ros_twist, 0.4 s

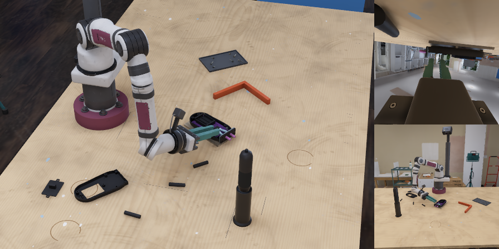R 371 -58 50, 50 82 -29, -85 52 -1, 13. Camera 686 -1460 1160, -21 77 -60, 96 26 -1

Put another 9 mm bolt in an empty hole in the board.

twist: {linear: {x: -0.037, y: 0.092, z: 0.041}, angular: {x: -0.17, y: 0.07, z: 0.63}}
gripper: {position: 0.010}
